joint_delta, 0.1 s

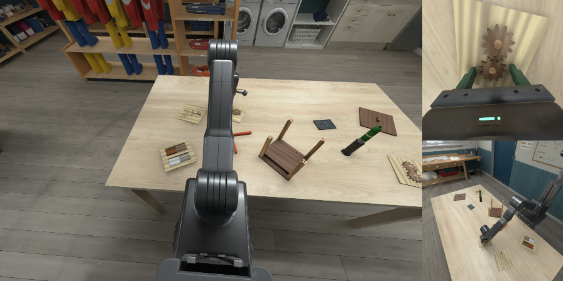R joints 0 70 55 0 55 -82, 715 -62 17, 0 0 -100, -99 14 0, 76. Torso joints 470. Base. Camera -94 5 743, 59 4 -81, 7 -100 0

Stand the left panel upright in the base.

R500501499500500500471 B500500500
